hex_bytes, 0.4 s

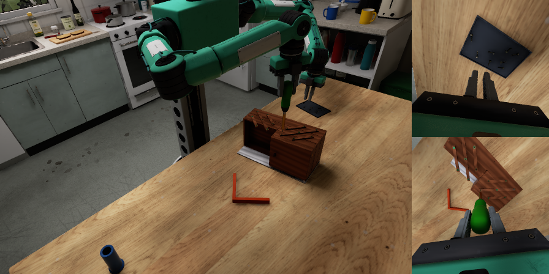R 225 433 765, 0 100 0, 98 0 22, 34. L 455 709 1169, -12 99 -9, 77 3 -64, 11. Base. Camera 1544, -6 61 79, 100 10 0

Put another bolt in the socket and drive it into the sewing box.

800800800800800800FF094874892879A99377CE56800800800
